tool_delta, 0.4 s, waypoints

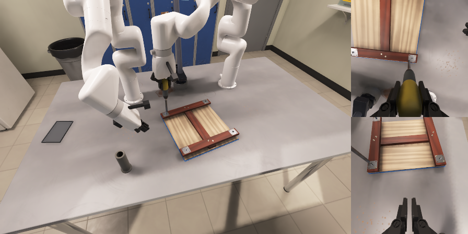R -154 531 473, 51 84 17, 31 1 -95, 8. L -60 437 665, -1 100 0, -86 -1 -50, 34. Camera 658, -1 71 71, 100 2 0

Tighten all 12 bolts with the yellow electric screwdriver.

R500500500500500500501 L500498503500500500466
